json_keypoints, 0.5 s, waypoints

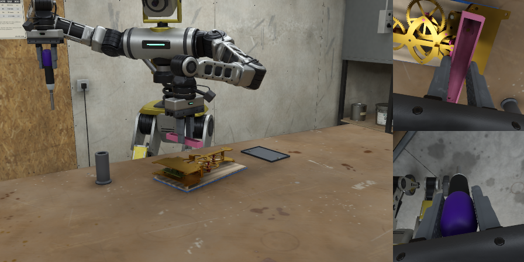R 392 -288 315, 0 0 -100, 26 -97 0, 35. L 520 259 129, -1 0 -100, 87 -49 -1, 21. Base. Camera 1594 639 450, -92 -30 -25, -30 95 -1
{"right": {"points": [391.4, -288.3, 434.6, 384.7, -261.9, 314.6, 398.6, -314.6, 314.6]}, "left": {"points": [520.9, 259.4, 249.5, 537.8, 249.4, 129.3, 502.2, 269.4, 129.6]}, "base": [0.0, 0.0, 0.000]}

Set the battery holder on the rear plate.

{"right": {"points": [391.3, -288.2, 435.6, 388.8, -278.5, 315.6, 393.9, -297.8, 315.6]}, "left": {"points": [529.1, 259.9, 234.8, 538.0, 255.6, 114.8, 520.2, 264.6, 114.8]}}
